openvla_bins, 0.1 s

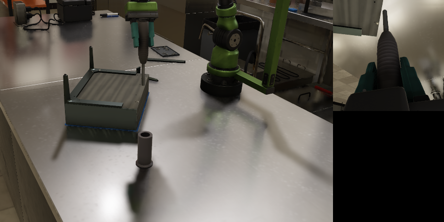R -71 -212 1187, 8 100 4, 95 -9 30, 37. Camera 604, 5 -89 -44

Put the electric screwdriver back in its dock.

129 135 112 127 130 128 74
